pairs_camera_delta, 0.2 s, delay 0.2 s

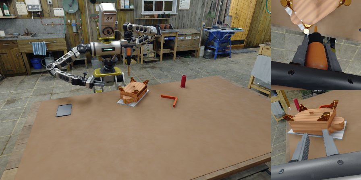R -250 -45 1298, 99 12 8, 2 43 -90, 30. L -53 -269 1304, 0 90 43, -96 13 -26, 33. Base. Camera 1407, 0 -90 -44

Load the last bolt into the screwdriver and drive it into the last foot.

R: position x=+0 y=+0 z=+0 rotation rx=+0.0 ry=+0.0 rz=-0.1 | L: position x=+32 y=+7 z=+33 rotation rx=+0.3 ry=+0.1 rz=+0.0 grip=-33 | base forward=+0 left=+0 turn_left=+0.0
